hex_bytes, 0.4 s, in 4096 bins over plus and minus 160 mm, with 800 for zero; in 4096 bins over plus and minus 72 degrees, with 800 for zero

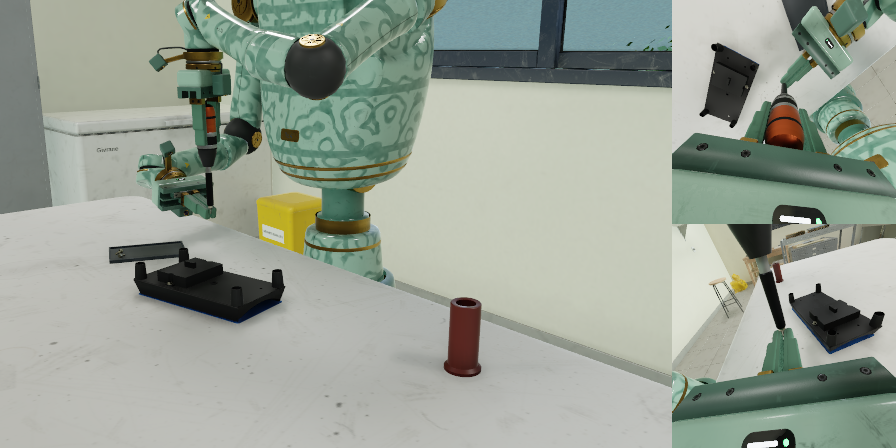R -242 291 1202, 65 23 -73, -75 0 -66, 3. L -234 150 1192, 0 100 1, 32 -1 95, 36. Base. Camera 395, 0 25 97, 100 0 0

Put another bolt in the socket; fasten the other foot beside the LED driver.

81E8057F6800800800FF0800800800800800800C1E800800800
